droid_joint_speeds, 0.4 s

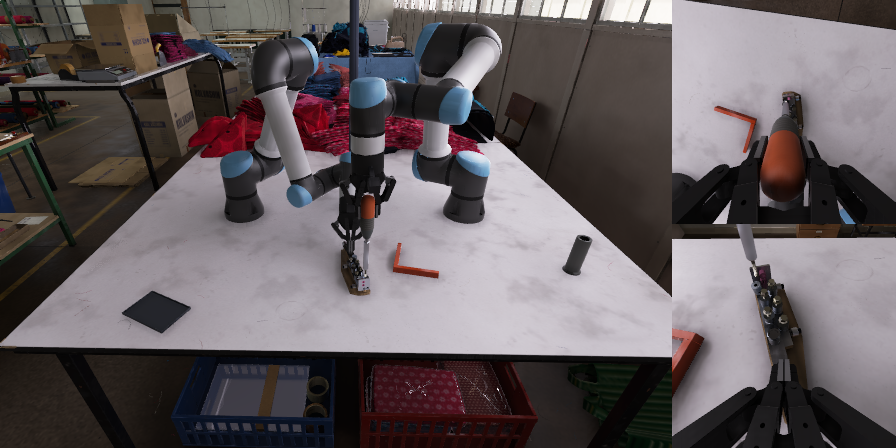R joints 55 26 134 188 125 -133, 348 -10 51, 69 0 -72, -1 -100 0, 0. L joints 30 12 90 101 92 37, 490 29 259, 1 3 -100, 13 -99 -3, 36. Camera 1267 -17 686, -85 -3 -52, -3 100 -1

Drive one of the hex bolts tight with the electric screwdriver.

[0.00, 0.00, 0.00, 0.00, 0.00, 0.00, 1.00, -0.01, 0.03, -0.05, -0.02, 0.00, -0.01, 0.70]
